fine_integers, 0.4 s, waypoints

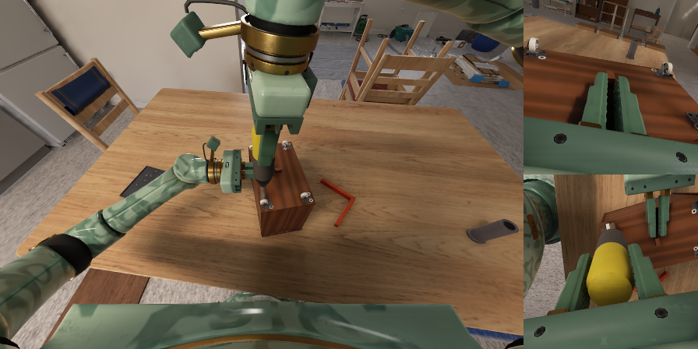R 350 -1 368, -1 10 -99, 99 13 0, 37. L 439 -18 194, 5 -100 -3, -100 -5 0, 9. Base. Head 0 54. Camera 155 0 563, 59 0 -81, 0 -100 0
35000,-150,36767,-20181,-23084,-1065,3709,43935,-1801,19370,12672,-12057,12312,917,0,0,0,4,9412

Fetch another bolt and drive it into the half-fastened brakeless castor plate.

35020,-214,36469,-20166,-23076,-1005,0,43939,-1806,19317,12675,-12055,12304,960,-15,3,-1,2,9394
